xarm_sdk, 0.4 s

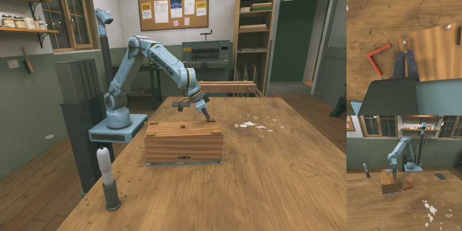R 638 -265 164, 46 8 -88, 18 -98 0, 6. Base. Camera 661 -1092 479, -20 91 -35, 98 19 -5
arm.set_servo_cartesian([638.2, -264.6, 164.2, -179.9, -28.0, 10.0])
arm.set_gripper_position(71)
base.move(0.0, 0.0, 0.0)

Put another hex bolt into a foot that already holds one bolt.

arm.set_servo_cartesian([638.2, -264.6, 161.2, -179.9, -28.0, 10.0])
arm.set_gripper_position(132)
